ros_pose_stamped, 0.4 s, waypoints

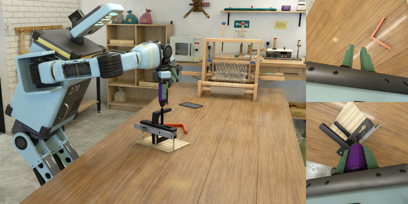R 550 -13 261, 2 0 -100, 50 -87 1, 33. L 540 349 279, 57 0 -82, -71 -50 -49, 17. Base. Camera 906 -1600 637, -24 94 -24, 97 25 1
right_pose: {position: {x: 0.5503, y: -0.0133, z: 0.2612}, orientation: {x: 0.966, y: 0.258, z: 0.011, w: 0.001}}
right_gripper: {position: 0.0335}
left_pose: {position: {x: 0.5404, y: 0.3487, z: 0.2786}, orientation: {x: -0.827, y: 0.477, z: -0.257, w: 0.151}}
left_gripper: {position: 0.0173}
base: {forward: 0.0000, left: 0.0000, turn_left: 0.000}

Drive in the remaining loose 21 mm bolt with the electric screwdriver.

right_pose: {position: {x: 0.5501, y: -0.0141, z: 0.2568}, orientation: {x: 0.966, y: 0.258, z: 0.009, w: 0.001}}
right_gripper: {position: 0.0000}
left_pose: {position: {x: 0.5408, y: 0.3486, z: 0.2787}, orientation: {x: -0.827, y: 0.477, z: -0.257, w: 0.151}}
